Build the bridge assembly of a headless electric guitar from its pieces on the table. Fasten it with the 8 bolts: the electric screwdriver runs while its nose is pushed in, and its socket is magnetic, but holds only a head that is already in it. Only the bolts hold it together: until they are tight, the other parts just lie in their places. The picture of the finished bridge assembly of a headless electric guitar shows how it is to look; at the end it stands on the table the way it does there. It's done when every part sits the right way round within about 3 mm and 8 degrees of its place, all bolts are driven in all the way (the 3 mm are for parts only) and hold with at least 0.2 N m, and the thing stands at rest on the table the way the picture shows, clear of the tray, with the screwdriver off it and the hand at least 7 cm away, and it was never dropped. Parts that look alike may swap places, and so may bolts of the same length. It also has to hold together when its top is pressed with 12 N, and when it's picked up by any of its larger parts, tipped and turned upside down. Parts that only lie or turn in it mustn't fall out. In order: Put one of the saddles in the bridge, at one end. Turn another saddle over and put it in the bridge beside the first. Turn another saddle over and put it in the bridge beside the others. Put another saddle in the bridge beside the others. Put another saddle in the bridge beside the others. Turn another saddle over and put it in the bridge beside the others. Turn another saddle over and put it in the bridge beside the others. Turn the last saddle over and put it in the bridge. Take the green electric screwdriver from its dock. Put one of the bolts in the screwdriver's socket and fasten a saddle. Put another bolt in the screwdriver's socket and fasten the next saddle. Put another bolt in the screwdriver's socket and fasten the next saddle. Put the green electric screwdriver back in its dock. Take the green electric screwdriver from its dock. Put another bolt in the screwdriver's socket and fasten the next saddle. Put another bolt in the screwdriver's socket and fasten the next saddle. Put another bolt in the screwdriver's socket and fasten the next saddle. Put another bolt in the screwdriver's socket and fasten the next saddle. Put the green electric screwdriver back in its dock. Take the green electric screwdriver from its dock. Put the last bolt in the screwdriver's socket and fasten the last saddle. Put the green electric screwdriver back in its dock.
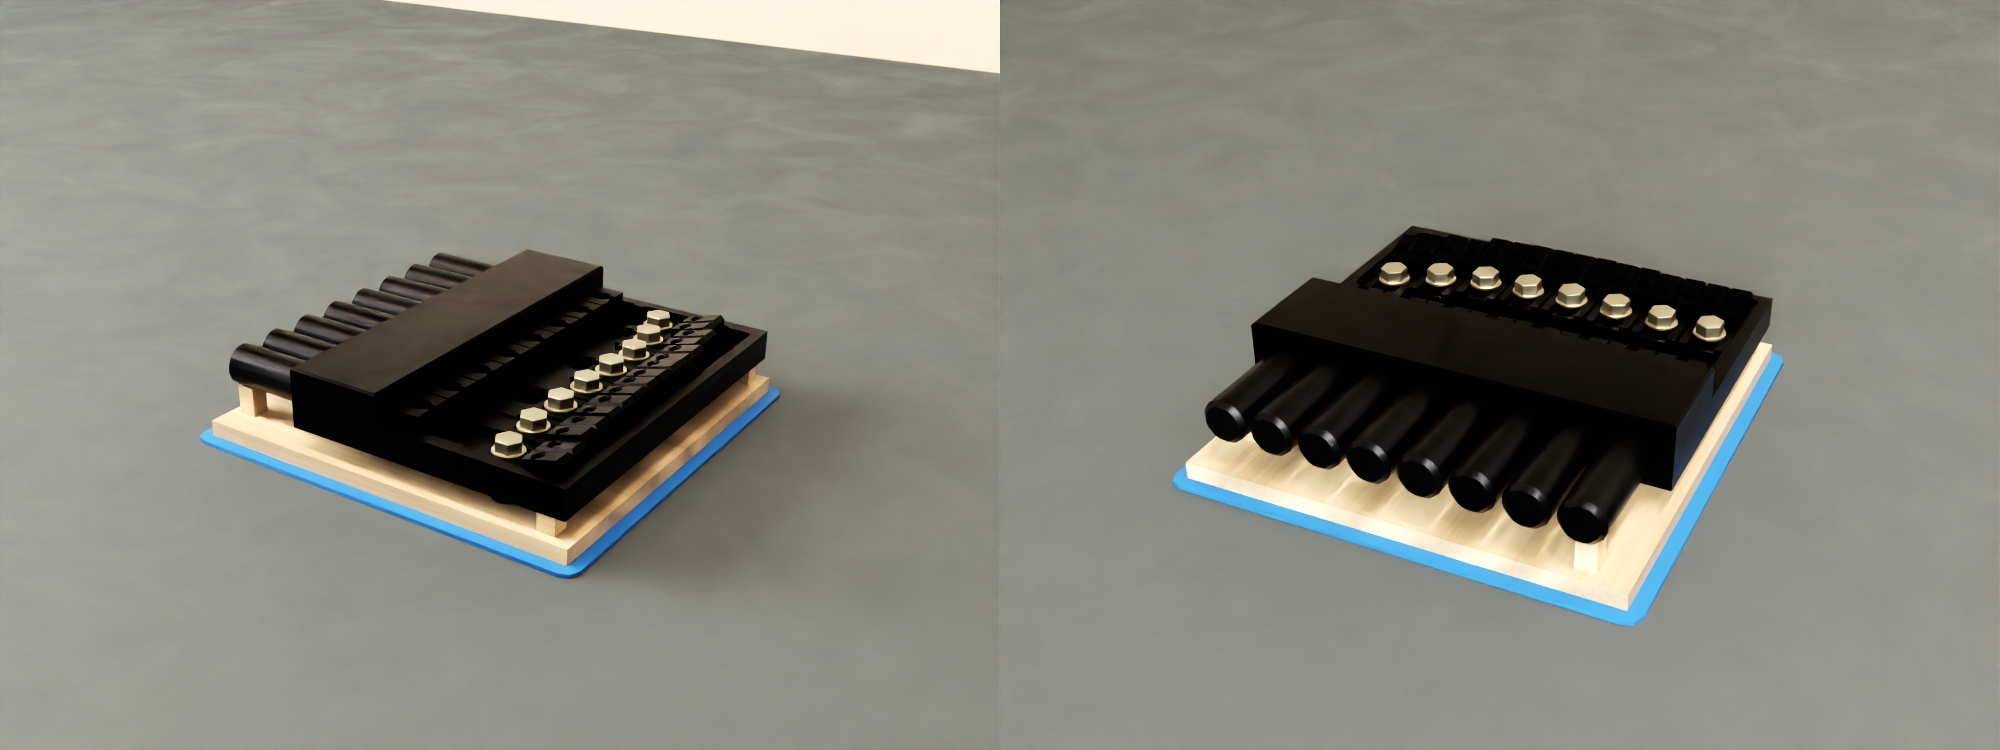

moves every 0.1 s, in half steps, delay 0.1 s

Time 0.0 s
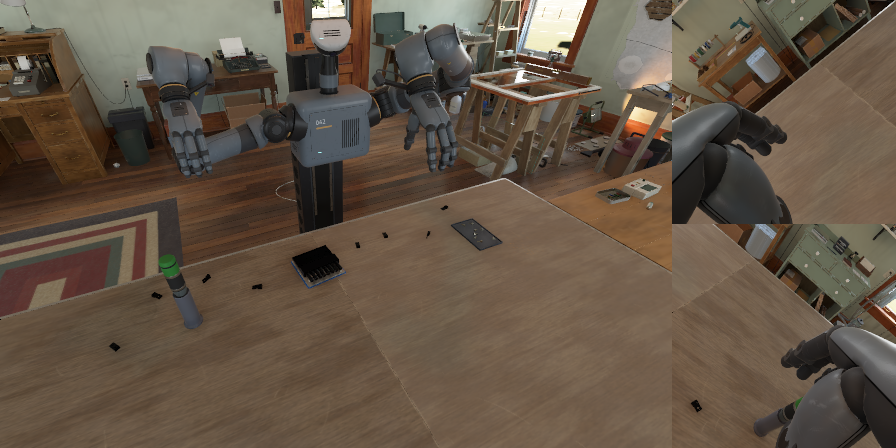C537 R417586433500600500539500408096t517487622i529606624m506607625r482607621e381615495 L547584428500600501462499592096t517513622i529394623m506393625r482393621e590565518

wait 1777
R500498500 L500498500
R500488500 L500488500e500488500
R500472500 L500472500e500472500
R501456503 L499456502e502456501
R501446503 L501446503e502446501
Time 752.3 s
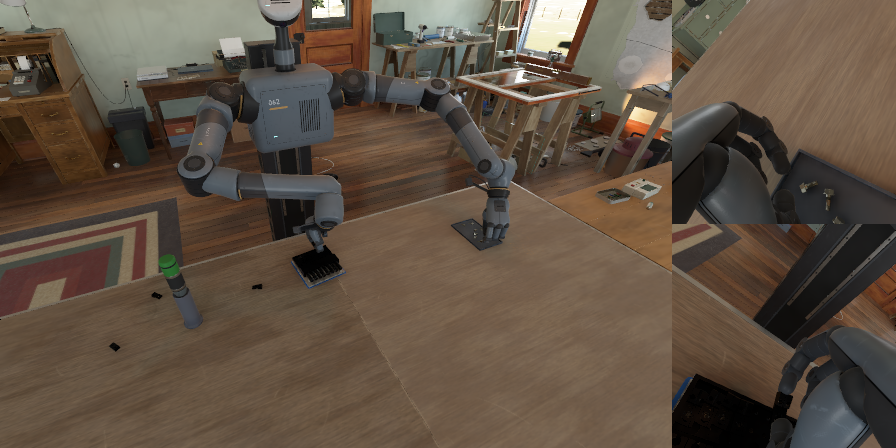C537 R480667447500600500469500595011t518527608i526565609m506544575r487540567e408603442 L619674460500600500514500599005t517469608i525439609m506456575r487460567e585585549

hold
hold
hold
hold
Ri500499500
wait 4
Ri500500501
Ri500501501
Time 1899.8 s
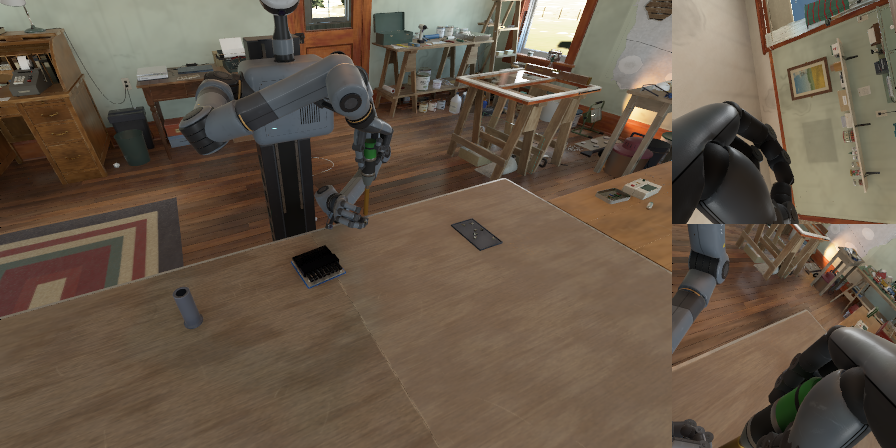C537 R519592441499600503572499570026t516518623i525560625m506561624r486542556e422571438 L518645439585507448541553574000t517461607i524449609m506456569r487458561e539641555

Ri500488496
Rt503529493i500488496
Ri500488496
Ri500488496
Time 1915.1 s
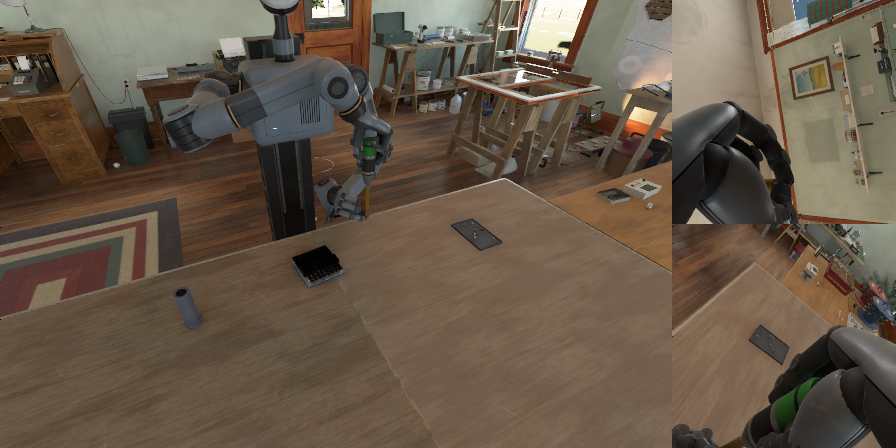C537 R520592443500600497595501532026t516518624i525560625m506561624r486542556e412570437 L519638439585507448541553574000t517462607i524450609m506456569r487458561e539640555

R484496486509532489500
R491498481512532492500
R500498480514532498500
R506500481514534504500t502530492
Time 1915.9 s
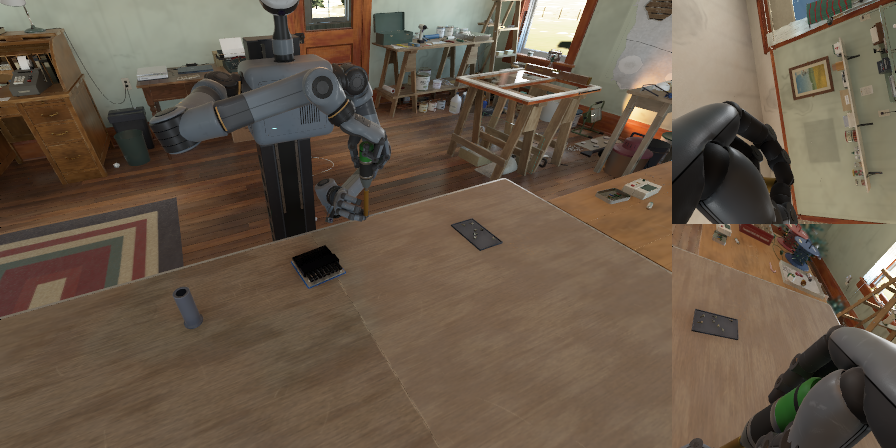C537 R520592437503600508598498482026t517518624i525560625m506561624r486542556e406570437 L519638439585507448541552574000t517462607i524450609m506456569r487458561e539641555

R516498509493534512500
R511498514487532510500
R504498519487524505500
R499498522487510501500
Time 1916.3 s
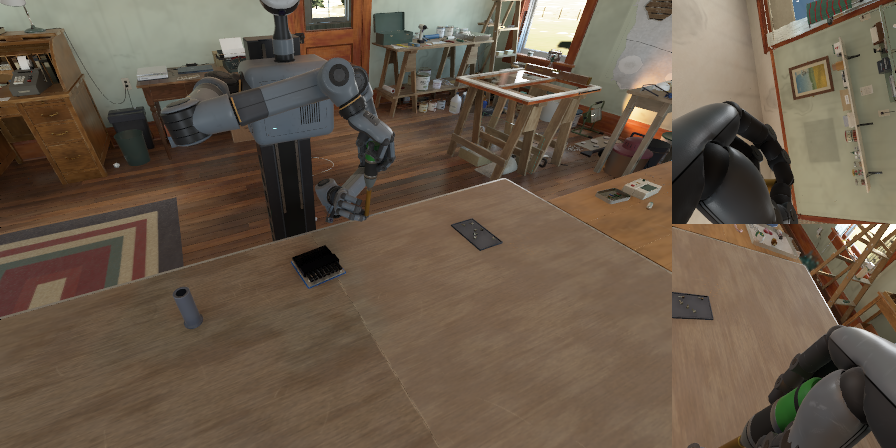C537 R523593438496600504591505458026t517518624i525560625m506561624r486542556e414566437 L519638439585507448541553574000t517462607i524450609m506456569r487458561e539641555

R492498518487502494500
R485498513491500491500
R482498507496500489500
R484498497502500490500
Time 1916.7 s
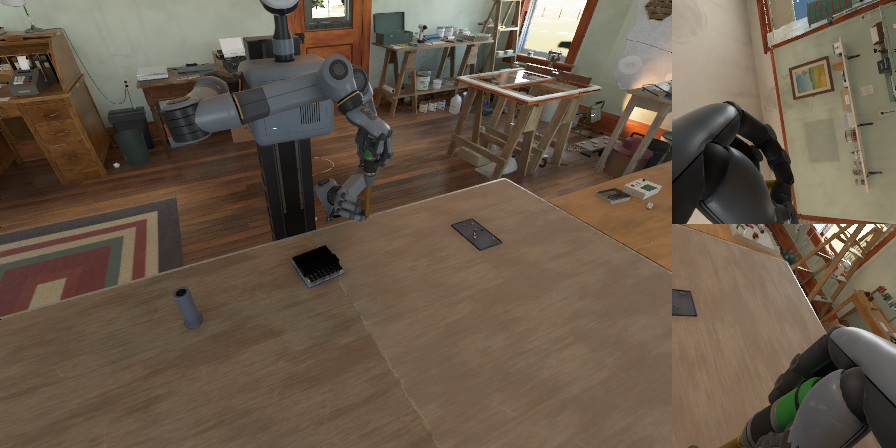C537 R522593442499600495588499453026t517518624i525560625m506561624r486542556e412565437 L519638439585507448541553574000t517462607i524450609m506456569r487458561e539641555

R490498489507500494500
R500498485511498500500
R506500487509500504500
hold
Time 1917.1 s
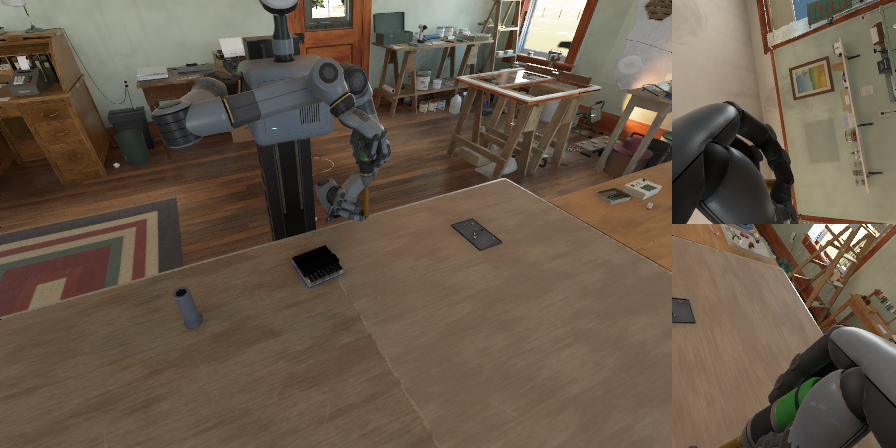C537 R520592440503600499588497454026t517518624i525560625m506561624r486542556e408567437 L518638439585507448541552574000t517462607i524450609m506456569r487458561e539640555

hold
hold
hold
Re532600506
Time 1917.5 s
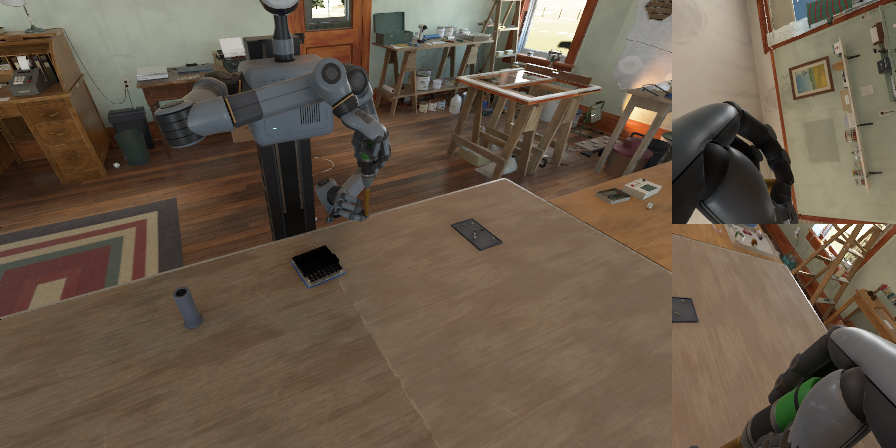C537 R521593439502600501588499453026t517518624i525560625m506561624r486542556e409567437 L519638439585507448541553574000t517462607i524450609m506456569r487458561e539641555

R500498500
hold
hold
hold
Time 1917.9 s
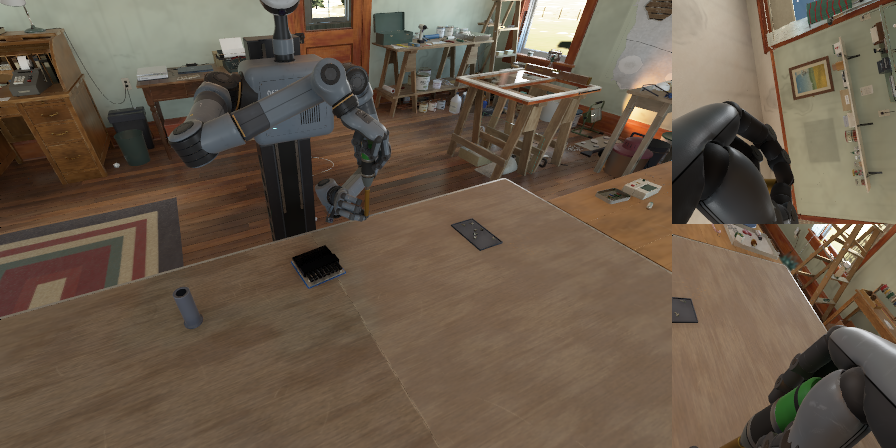C537 R521593439502600501588499453026t517518624i525560625m506561624r486542556e413579438 L519638439585507448541553574000t517462607i524450609m506456569r487458561e539640555

hold
Lm500500499
Lm500500498r500500499
Rt502529492 Lt501498500i500503497
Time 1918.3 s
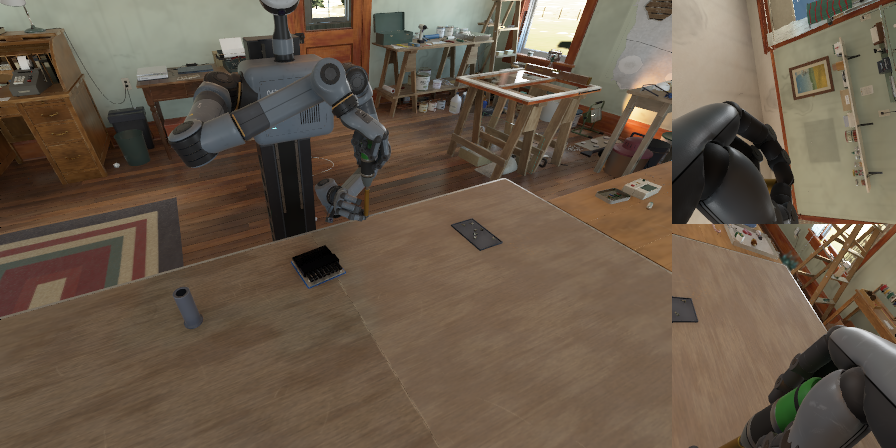C537 R521593439502600501588499453026t517518624i525560625m506561624r486542556e413579438 L519638439585507448541553574000t517462607i524450609m506456569r487458561e539640555

Li500502498
L499504502
L500512500i500502498m500500501r500500501
L500520500t501499500
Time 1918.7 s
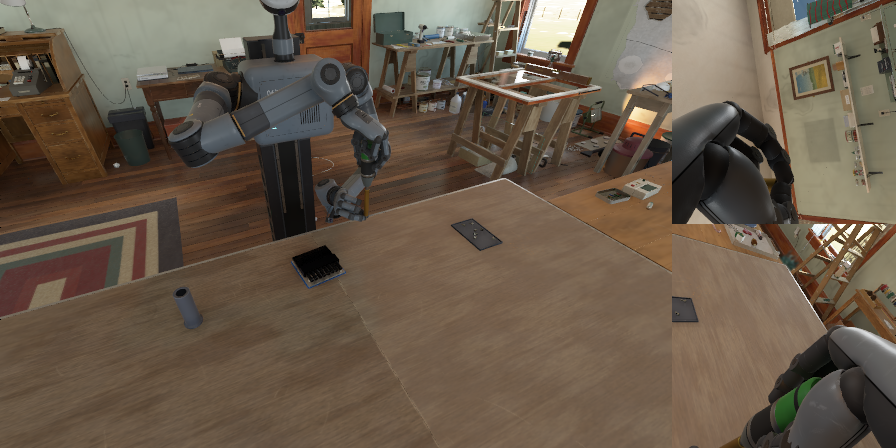C537 R521593439502600501588499453026t517518624i525560625m506561624r486542556e413580438 L519638439585507448541553574000t517461607i524449609m506456567r487459560e539640555

L500522500i500502498m500500502r500500502
L500514500i500501499
Lt500499499m500500502
Lr500501501
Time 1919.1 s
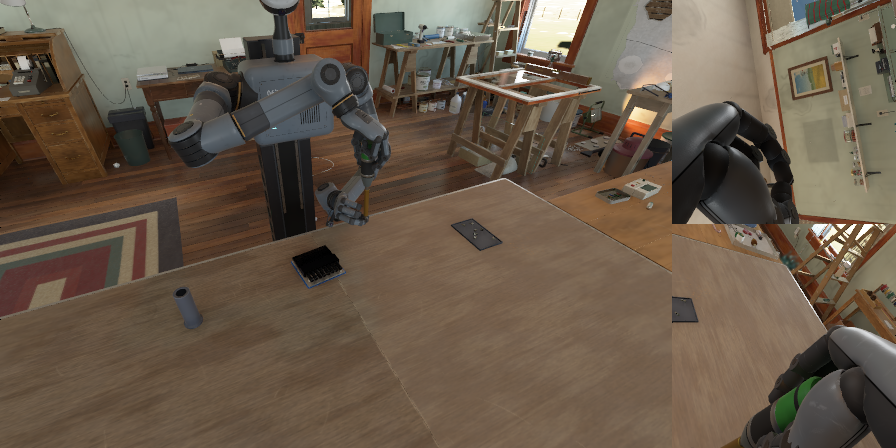C537 R521593439502600501588499453026t517518624i525560625m506561624r486542556e413580438 L519642439585507448541553574000t518461607i524450608m506456569r487459562e539640555

Li500501500
hold
hold
Lm500500501
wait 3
Rt501529492
hold
hold
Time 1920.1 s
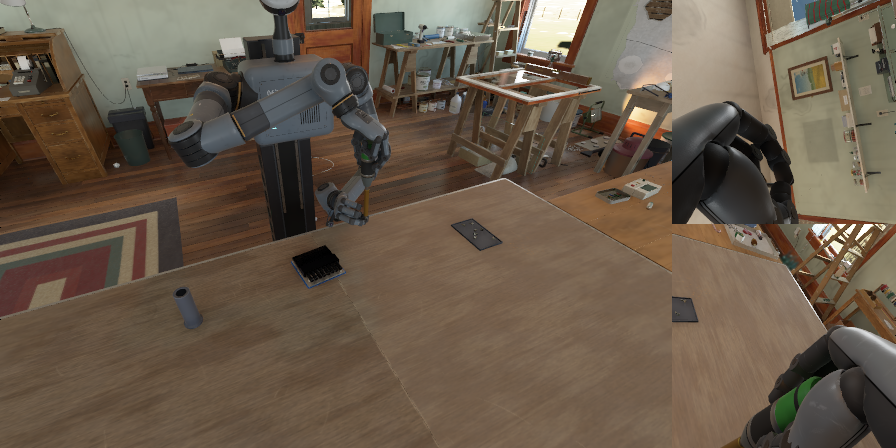C537 R521593439502600501588499453026t517518624i525560625m506561624r486542556e413580438 L519642439585507448541553574000t517461607i524450608m506456571r487459562e539640555

hold
hold
Rt503529493
hold
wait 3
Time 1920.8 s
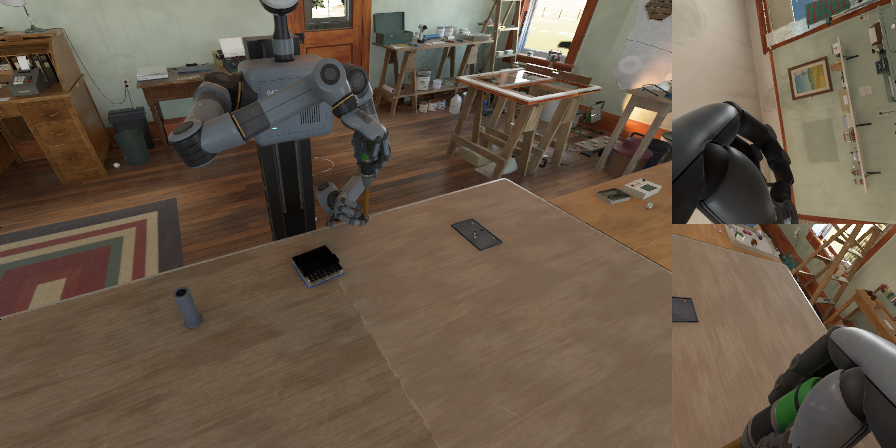C537 R521593439502600501588499453026t516518624i525559625m506561624r486542556e413580438 L519642439585507448541553574000t517461607i524450608m506456571r487459562e539640555

Lr500500501
Rt504530492
hold
hold
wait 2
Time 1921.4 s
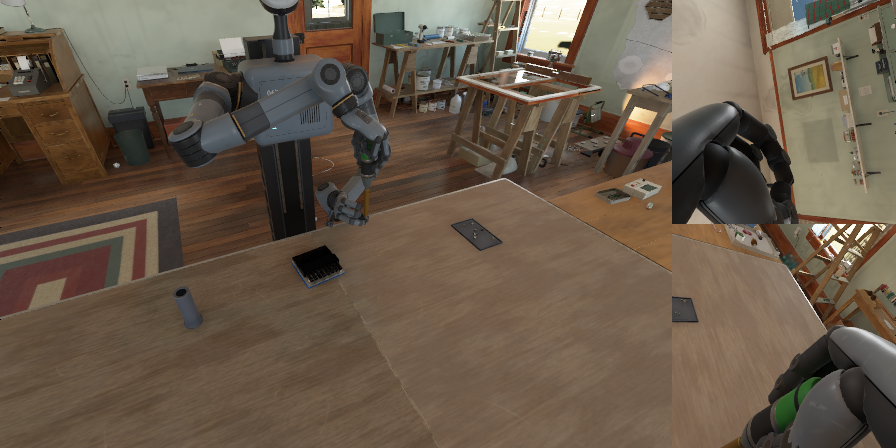C537 R521593439502600501588499453026t516518624i525560625m506561624r486542556e413580438 L519642439585507448541553574000t517461607i524450608m506456571r487459563e539640555

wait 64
Rt504530492
hold
hold
hold
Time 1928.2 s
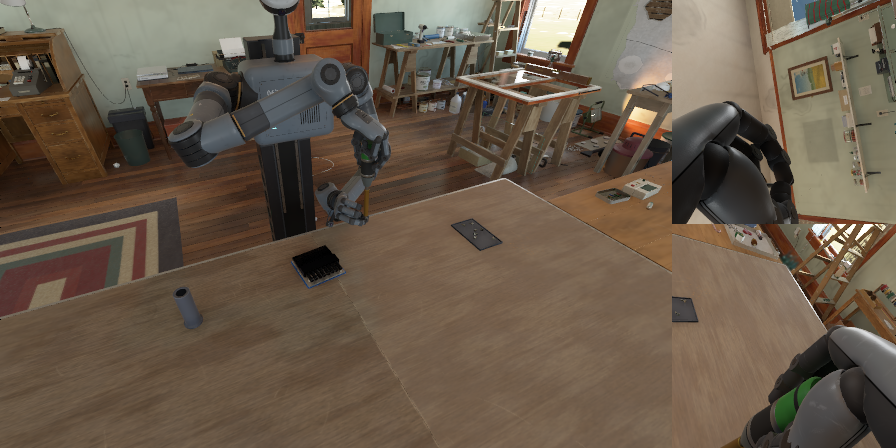C537 R521593439502600501588499453026t517518624i525560625m506561624r486542556e413580438 L519642439585507448541553574000t517461607i524450608m506456571r487459563e539640555

hold
hold
Rt502529492
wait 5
Ri500487495
Ri500487495
Ri500487495
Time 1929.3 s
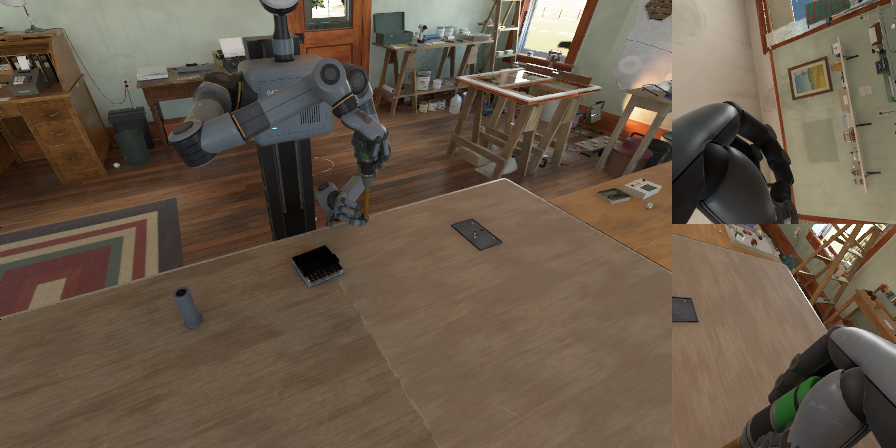C537 R521593439502600501588499453026t517518624i525560625m506561624r486542556e413580438 L519642439585507448541553574000t517461607i524450608m506456571r487459563e539640555

hold
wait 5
Rt502529492
hold
hold
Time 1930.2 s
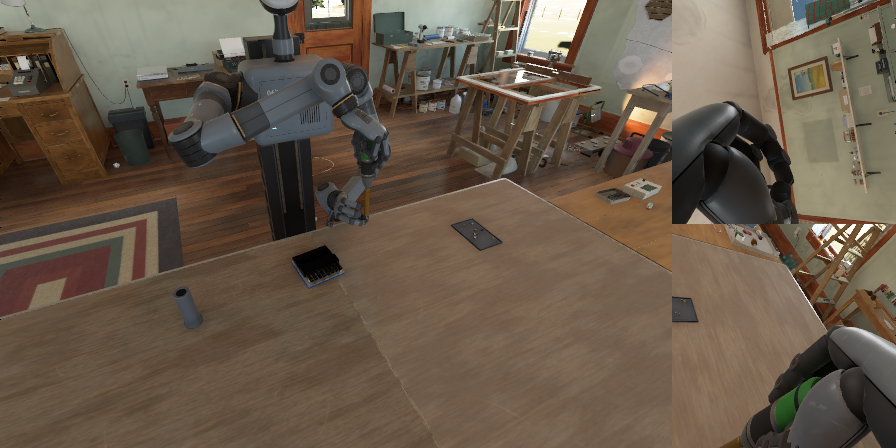C537 R521593439502600501588499453026t517518624i525560625m506561624r486542556e413580438 L519642439585507448541553574000t517461607i524450608m506456571r487459563e539640555

hold
hold
hold
Rt502529492
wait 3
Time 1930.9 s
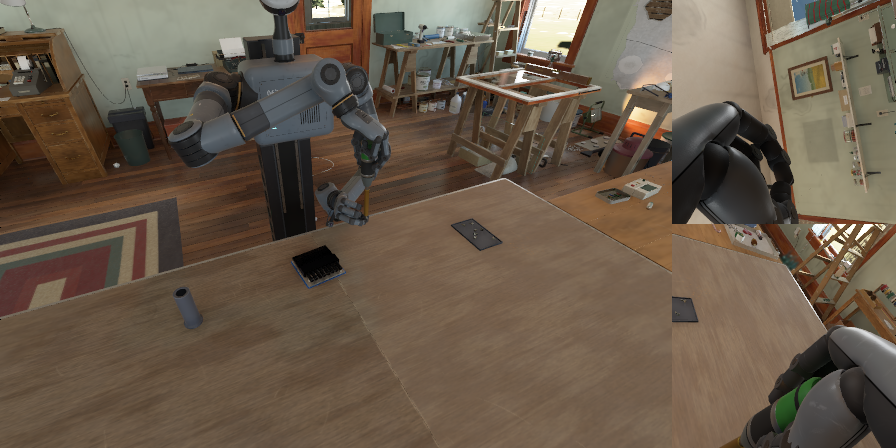C537 R521593439502600501588499453026t517518624i525560625m506561624r486542556e413580438 L519642439585507448541553574000t517461607i524450608m506456571r487459563e539640555

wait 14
Rt502529492
hold
hold
hold
hold
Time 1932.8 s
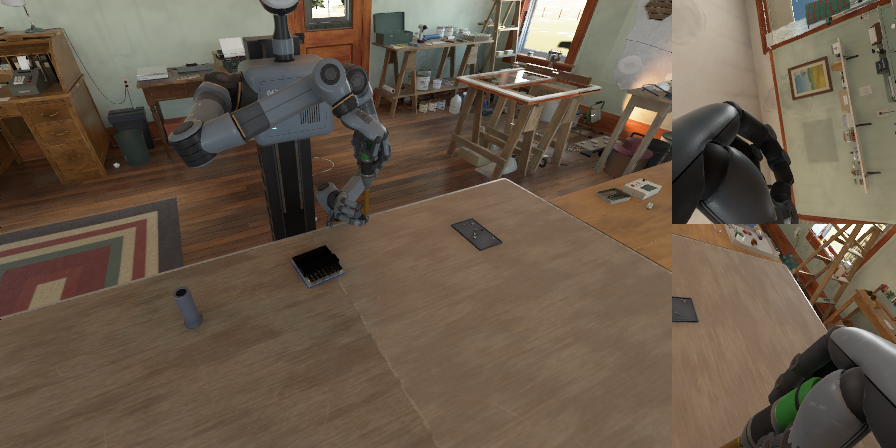C537 R521593439502600501588499453026t517518623i525560625m506561624r486542556e413580438 L519642439585507448541553574000t517461607i524450608m506456571r487459563e539640555

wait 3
L496502505t500501500i500499500
L488502508t500504501i501494501m500500502r500500502
L476502514t500507501i501490501m500500504r500500503
L467502520t500507501i501490501r500500503
L457502529
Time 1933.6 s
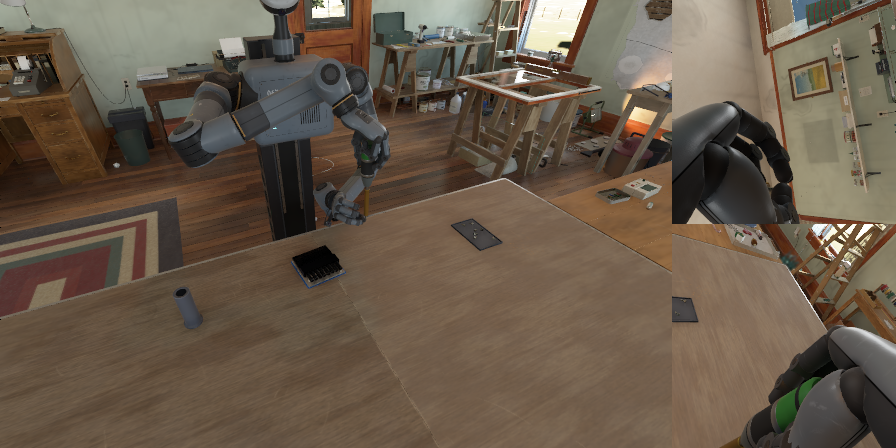C537 R521593439502600501588499453026t517518623i525560625m506561624r486542556e413580438 L516642441585507448541553574000t517464607i525445609m506456573r487460565e538641556

L445500535t500502500
L469500530500498504500
L511506520506494511500
L552510516510488517500
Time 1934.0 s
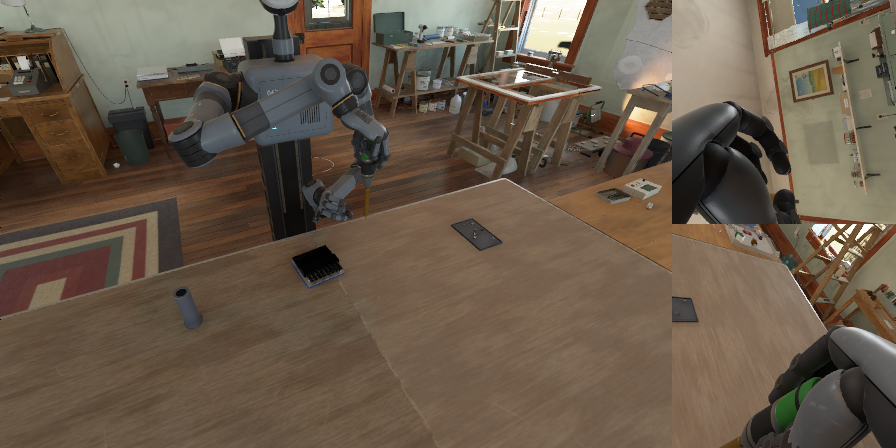C537 R521593439502600501588499453026t517518623i525560625m506561624r486542556e413580438 L507643447585509448540553575005t517468608i525439609m506456575r487459567e533642559

L576516521514484524500
L586520523514482528500
L586522523515480531500
Ri500488496 L587522521513480530500
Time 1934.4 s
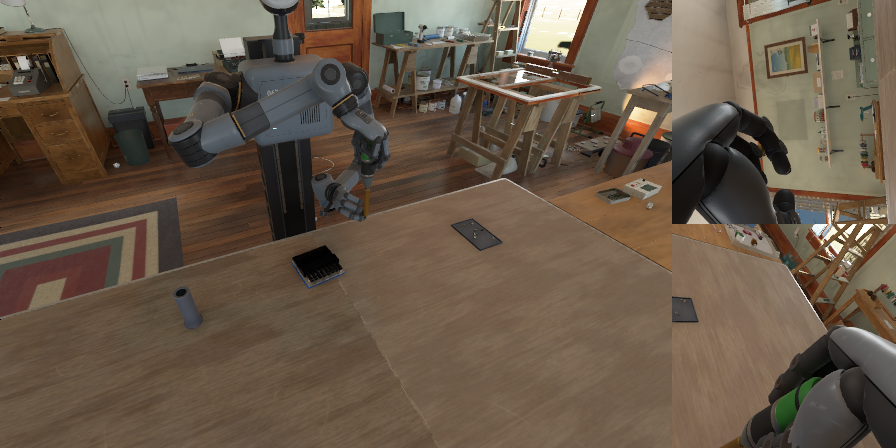C537 R521593439502600501588499453026t517518623i525560625m506561624r486542556e413580438 L521647451587527459523551583005t517468608i525439609m506456575r487459567e534641567

Ri500488496 L590520520512482532500e505492528
R492506503500494500500 L591520521510482531500
R481520509500488500500 L591522521510480533500
R466536513500480500500 L589524522508480532500
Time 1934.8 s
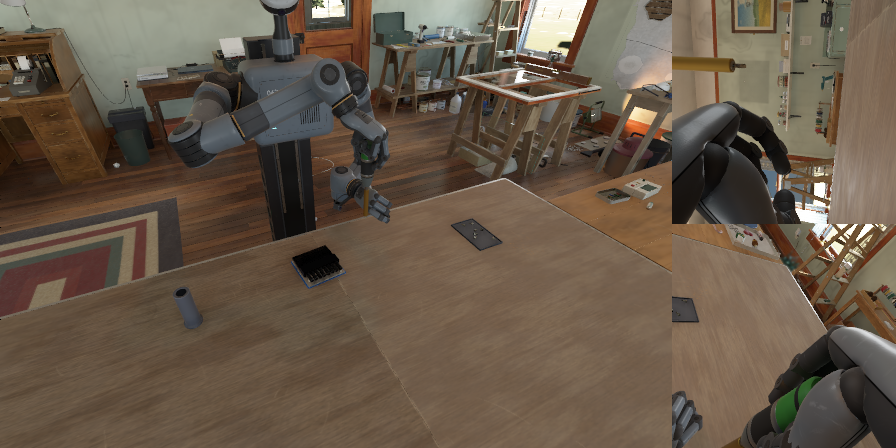C537 R520593439502600501589499455026t517518623i525560625m506561624r486542556e412580438 L540652456582550474500546589005t517468608i525439609m506456575r487459567e534640573

R453548517500472500500 L586524523508482532500
R446552518500468500500 L586524523506482531500e509494510
R444552519500468500500 L588522524505480533500
R444550517500468500500 L588522524505480533500
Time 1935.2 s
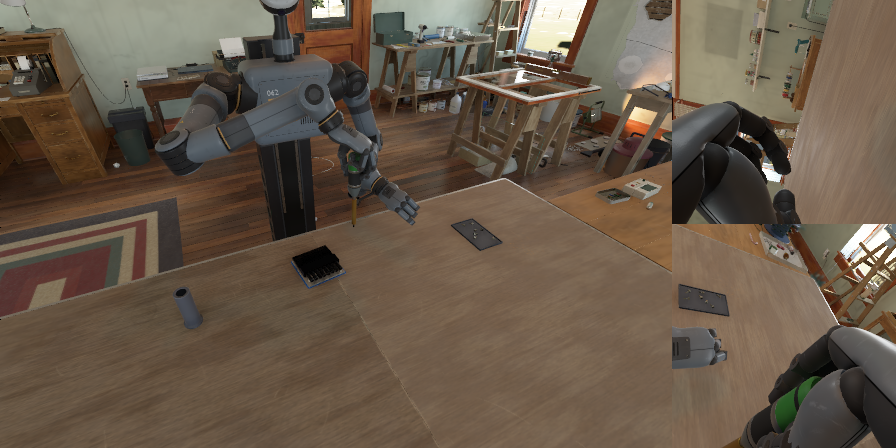C537 R511603443502600501596498472026t517518623i525560625m506561624r486542556e401587440 L559658461570570488478538590005t517468608i525439609m506456575r487459567e535639577

R443552516502466501500 L588520524503482532500
R443552514502466501500 L590520524501482531500
R443556514500468500500 L592520523501480533500e525492493
R450552515500472500500 L594522524499480532500
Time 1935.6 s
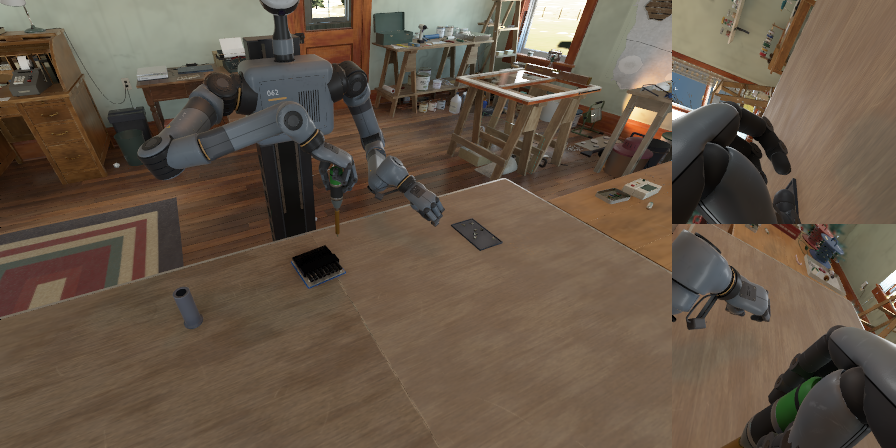C537 R499615446502600502600498497026t517518623i525560625m506561624r486542556e386591445 L577663466552585498457527586005t517468608i525439609m506456575r487459567e537638577

R461540513502478501500 L593520526499482532500
R476528509502486501500 L593520526496482533500
R490526502499494502500 L592522525496482533500
R500522500 L592526525494482532500
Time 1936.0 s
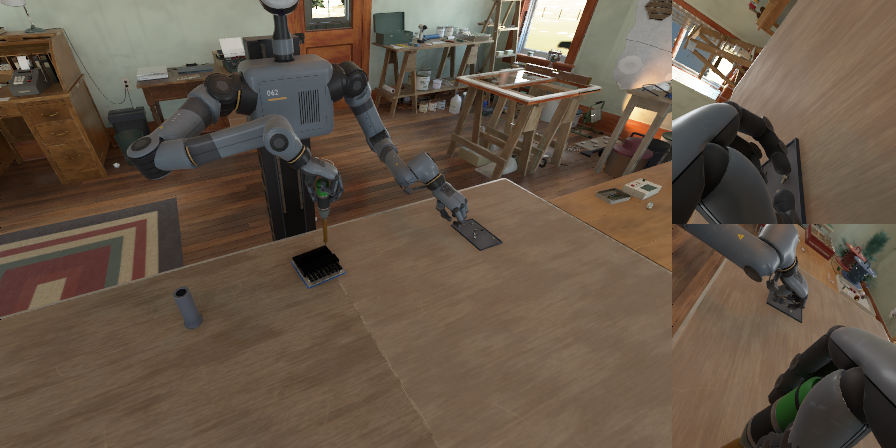C537 R490624449502600503599498513026t517518623i525560625m506561624r486542556e377593449 L596667471529596503441515579005t517468608i525439609m506456575r487459567e543636574

R503514499 L590526524494480532500
R502506501 L580522522494482528500
L563518517495488522500
L539510511494492513500
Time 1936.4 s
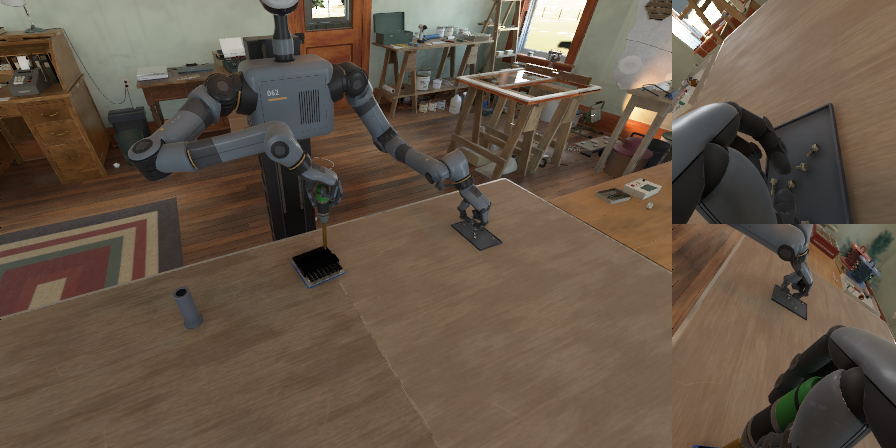C537 R490628449501600502599498514026t517518623i525560625m506561624r486542556e377595450 L615673476505600502428502570005t517468608i525439609m506456575r487459567e550633570

hold
L501500503
hold
hold
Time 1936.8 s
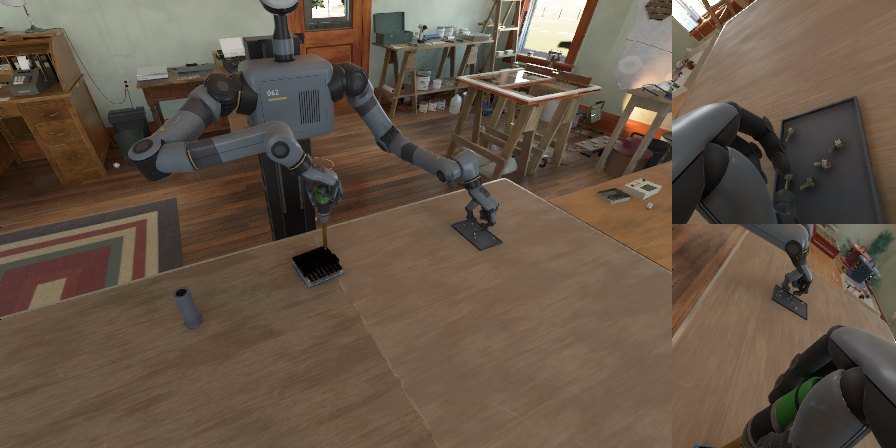C537 R490628449501600502599498514026t517518623i525560625m506561624r486542556e377595450 L619674477499600499426500567005t517468608i525439609m506456575r487459567e552633568

hold
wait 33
Rt503529493
hold
hold
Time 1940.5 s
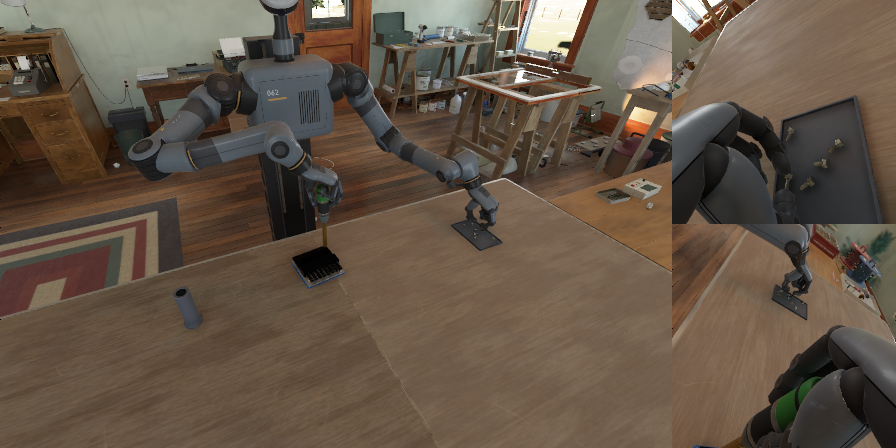C537 R490628449501600502599498514026t517518624i525560625m506561624r486542556e377595450 L619674477499600499426500567005t517468608i525439609m506456575r487459567e551633568

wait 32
Rt502529492
hold
hold
hold
hold
hold
hold
hold
hold
hold
hold
hold
hold
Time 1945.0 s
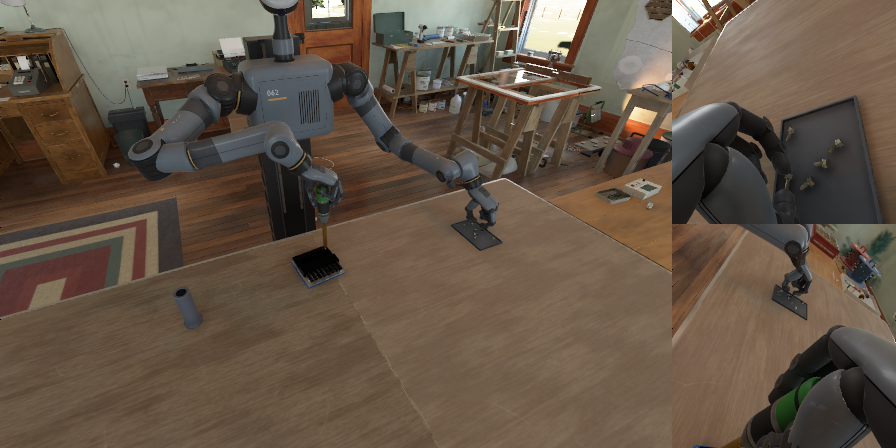C537 R490628449501600502599498514026t517518624i525560625m506561624r486542556e377595450 L619674477499600499426500567005t517468608i525439609m506456575r487459567e551633568

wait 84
R500500500
R501504498
R501506498
R500504500
hold
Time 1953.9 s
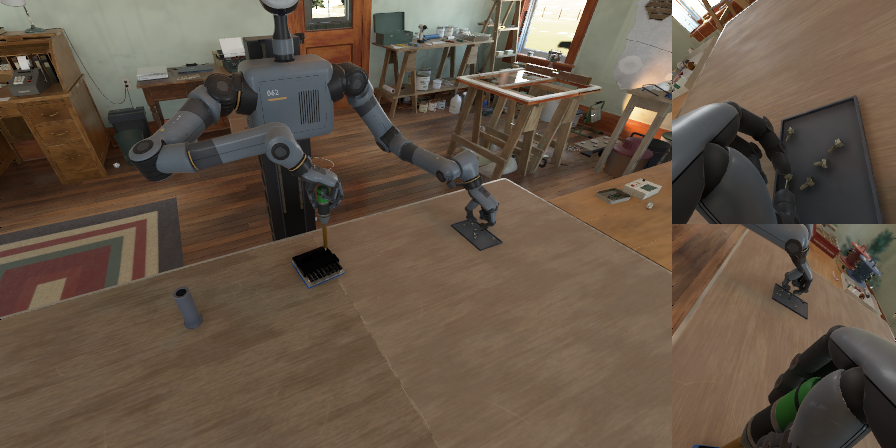C537 R490629449501600502599498514026t517518624i525560625m506561624r486542556e377595450 L619674477499600499426500567005t517468608i525439609m506456575r487459567e551633568

hold
R500498500
R500500500
hold
R499500502
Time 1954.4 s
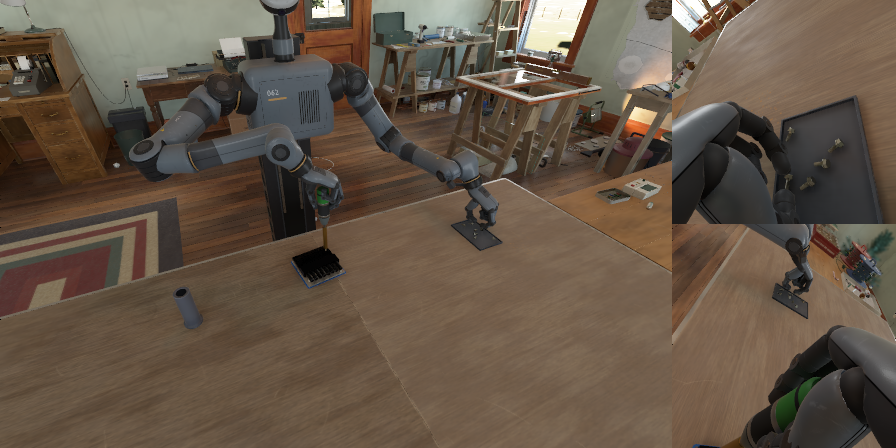C537 R490630449501600502599498514026t517518624i525560625m506561624r486542556e377596450 L619674477499600499426500567005t517468608i525439609m506456575r487459567e551633568

R499500502
R499500502
R500502500
R500502500
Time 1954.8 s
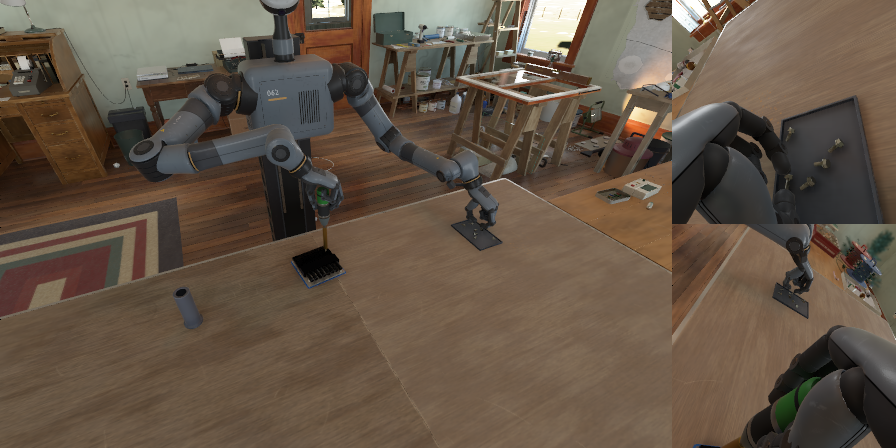C537 R490630449501600502599498514026t517518624i525560625m506561624r486542556e377596450 L619674477499600499426500567005t517468608i525439609m506456575r487459567e551633568

R500502500
R500502500
R499502502
R499502502
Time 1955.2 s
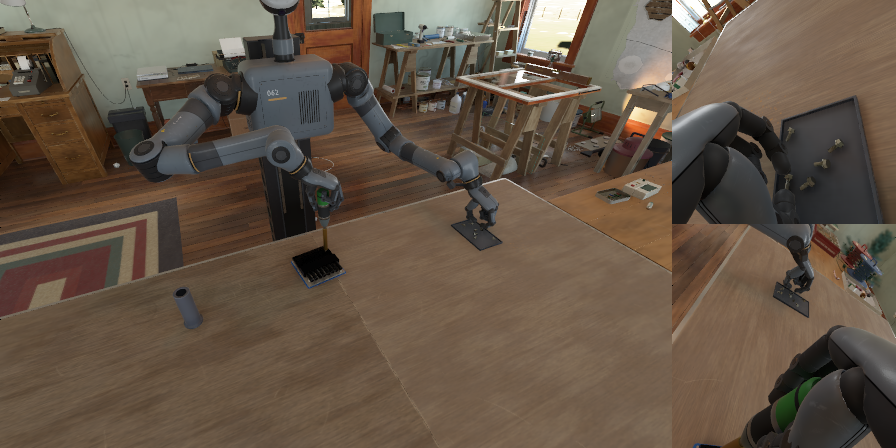C537 R491631449501600502599498514026t517518624i525560625m506561624r486542556e377596450 L619674477499600499426500567005t517468608i525439609m506456575r487459567e551633568

R499502502
hold
R500498500
hold
hold
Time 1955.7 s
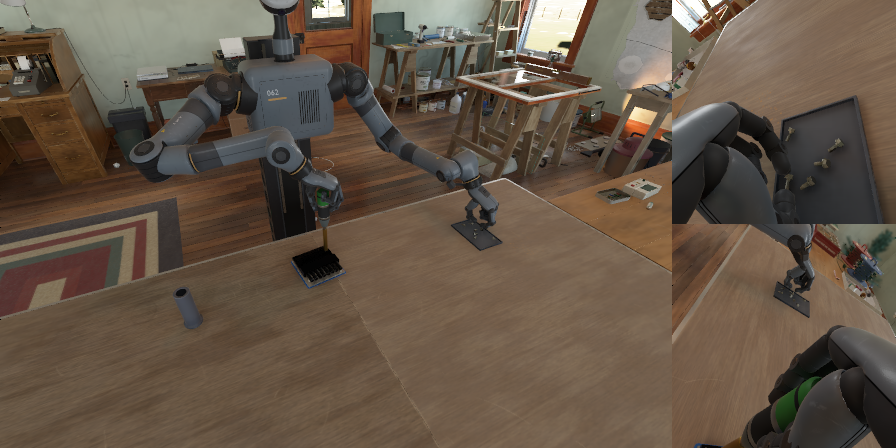C537 R490632449501600502599498514026t517518624i525560625m506561624r486542556e377596451 L619674477499600499426500567005t517468608i525439609m506456575r487459567e551633568

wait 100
R500502500
hold
R499504502
R500506500
R500508500
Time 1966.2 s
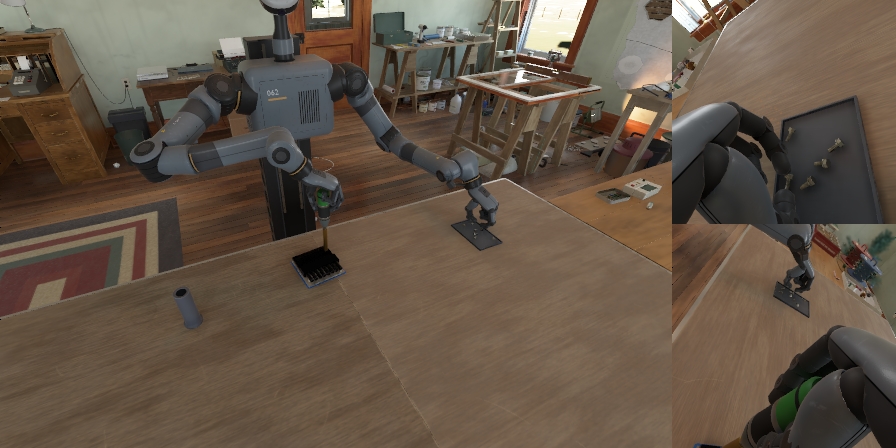C537 R491632449501600502599498514026t517518624i525560625m506561624r486542556e377597451 L619674477499600499426500567005t517468608i525439609m506456575r487459567e551633568

hold
R498508499
hold
hold
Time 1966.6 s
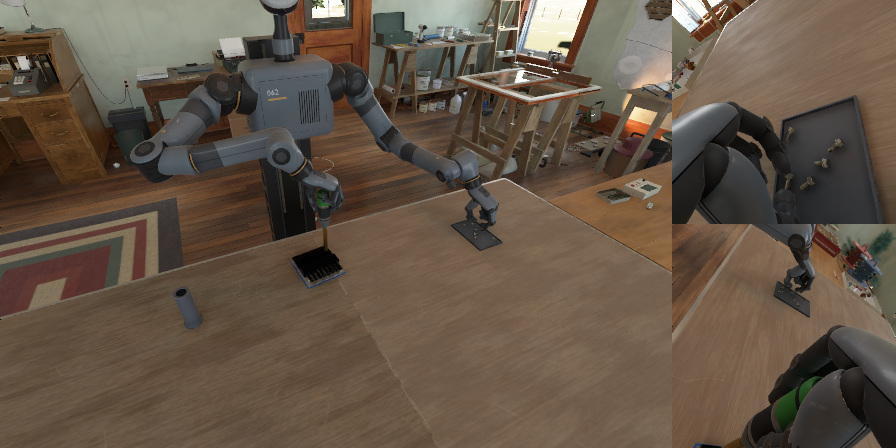C537 R491632449501600502599498514026t517518623i525560625m506561624r486542556e377597451 L619674477499600499426500567005t517468608i525439609m506456575r487459567e551633568

R501506498
hold
R500508500
hold
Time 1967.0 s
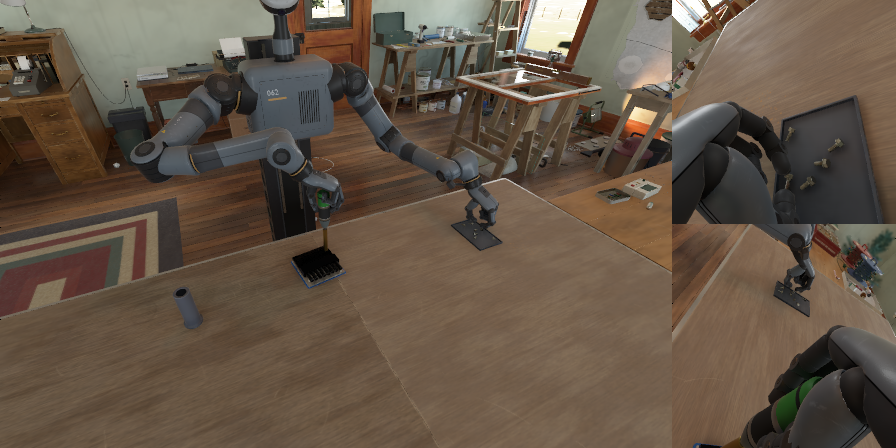C537 R491632449501600502599498514026t517518623i525560625m506561624r486542556e378597451 L619674477499600499426500567005t517468608i525439609m506456575r487459567e551633568

hold
hold
hold
hold
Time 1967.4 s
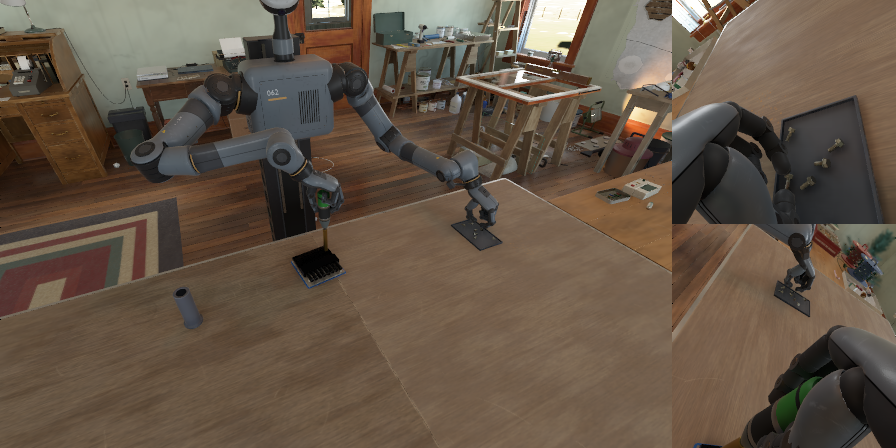C537 R491633449501600502599498514026t516518623i525560625m506561624r486542556e378597451 L619674477499600499426500567005t517468608i525439609m506456575r487459567e551633568

R498508499
hold
R497508501
R500508500
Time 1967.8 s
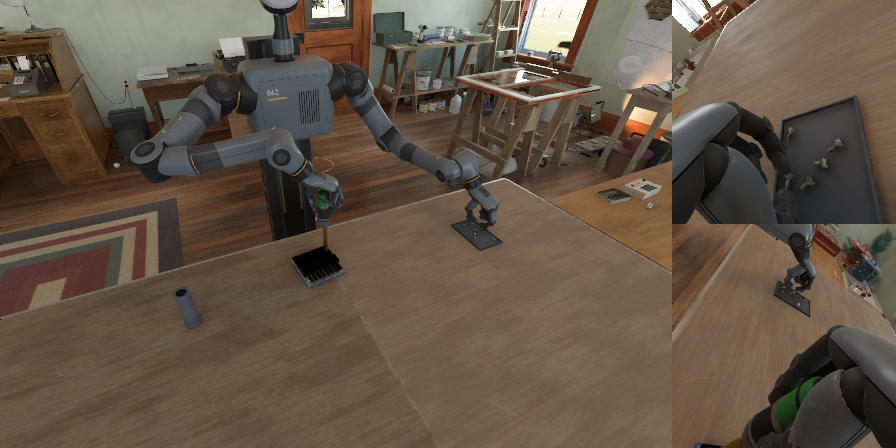C537 R491633449501600502599498514026t516518623i525559625m506561624r486542556e378597451 L619674477499600499426500567005t517468608i525439609m506456575r487459567e551633568

R500508500
R498508499
R498508499
hold
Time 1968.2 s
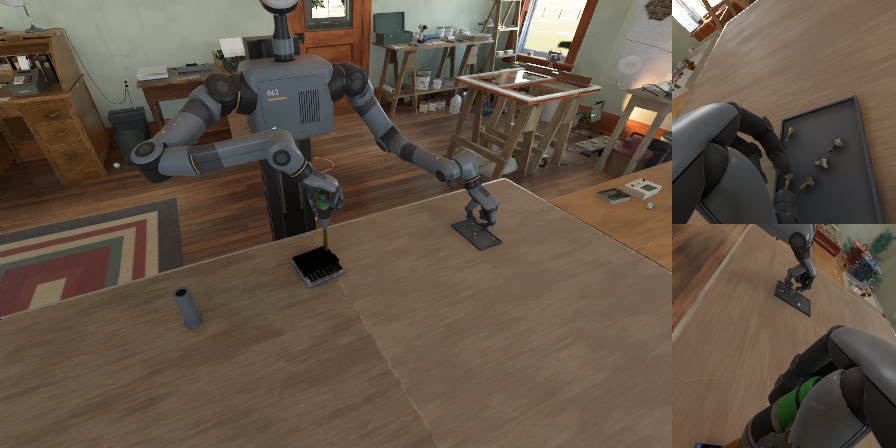C537 R491633449501600502599498514026t516518623i525559625m506561624r486542556e377597451 L619674477499600499426500567005t517468608i525439609m506456575r487459567e551633568

hold
R498508499
hold
R498508499t503529492
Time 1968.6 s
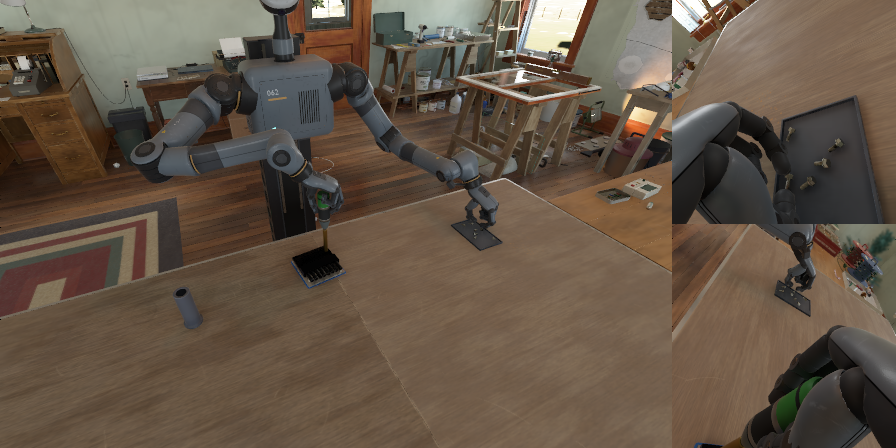C537 R491633449501600502599498514026t516518623i525559625m506561624r486542556e377597451 L619674477499600499426500567005t517468608i525439609m506456575r487459567e551633568

hold
R498508499
hold
R498508499t503529493
